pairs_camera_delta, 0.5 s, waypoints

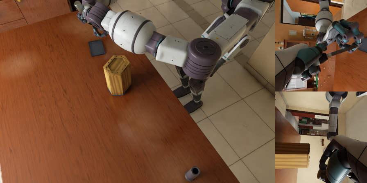R -208 -307 1119, -13 97 -23, 90 2 -44, 0, tips 24 50 133, 28 66 135, 9 56 79. L -309 -353 1022, -77 25 58, -4 90 -44, 0, tips 85 -117 98, 31 -42 85, 7 -41 71. Base. Camera 1008, 1 -55 -83

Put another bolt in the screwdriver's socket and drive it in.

R: position x=+0 y=-1 z=-2 rotation rx=-2.3 ry=-2.7 rz=-5.7 thumb thumb_x=+1 thumb_y=+5 thumb_z=-3 index index_x=+1 index_y=-2 index_z=-2 middle middle_x=+0 middle_y=+0 middle_z=+1 | L: position x=+0 y=-1 z=-1 rotation rx=+0.4 ry=+0.4 rz=+0.0 thumb thumb_x=-1 thumb_y=-1 thumb_z=+0 index index_x=+1 index_y=-1 index_z=-6 middle middle_x=+0 middle_y=-4 middle_z=-2 | base forward=-1 left=+0 turn_left=+0.0
